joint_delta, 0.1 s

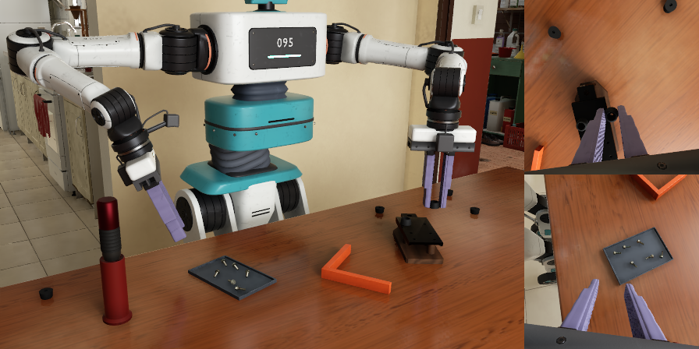R joints 82 103 -99 120 -78 60 -57, 321 -387 86, 16 36 -92, 92 -39 1, 44. L joints 83 29 -89 84 -96 87 15, 513 139 91, -1 0 -100, 65 76 0, 22. Torso joints 340. Base. Camera 1196 -792 480, -79 55 -29, 57 82 0

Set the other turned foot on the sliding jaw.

R494584486440602471404500 L514408508411506511512494 T492 B500500500
